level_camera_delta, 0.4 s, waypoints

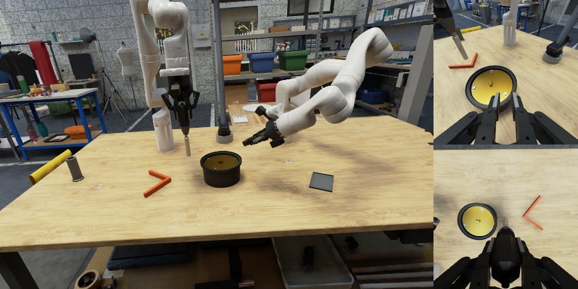R -133 209 774, 0 100 0, -100 0 0, 34. L 104 327 773, -67 52 53, 63 1 78, 20. Camera 501, -3 40 92, 100 7 0

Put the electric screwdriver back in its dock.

R369487494500500500490 L567456521474538476500
